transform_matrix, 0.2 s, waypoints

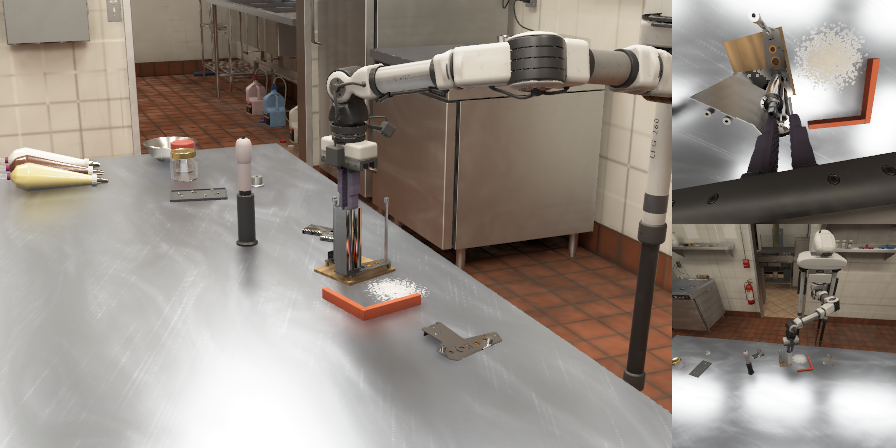R 801 -213 163, 0 0 -100, -34 94 0, 13. Base. Camera 1420 1350 648, -34 -89 -30, -93 36 -1
matrix: -0.939 -0.343 0.001 0.801 -0.343 0.939 -0.003 -0.213 0.000 -0.003 -1.000 0.163; gripper: 0.013
base: 0.000 0.000 0.000

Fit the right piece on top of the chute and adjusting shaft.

matrix: -0.939 -0.343 0.002 0.801 -0.343 0.939 -0.003 -0.213 -0.001 -0.004 -1.000 0.163
